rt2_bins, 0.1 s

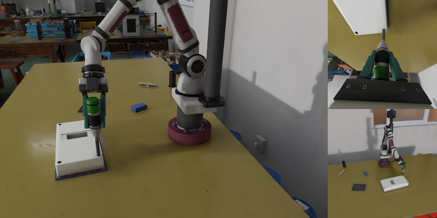R 350 156 925, 6 50 -87, -99 12 0, 36. Camera 314 918 1303, -20 -89 -41, -97 22 0

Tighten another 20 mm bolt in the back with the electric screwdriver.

0 127 127 128 128 128 128 255
